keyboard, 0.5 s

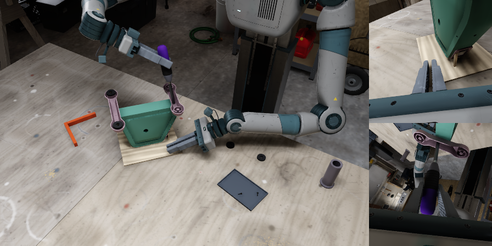R -56 641 947, 86 51 0, -17 29 94, 34. L -49 952 838, -89 44 -11, -11 1 99, 8. Base. Camera 976, 0 70 72, 100 0 0

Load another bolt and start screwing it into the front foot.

R> f1 x11
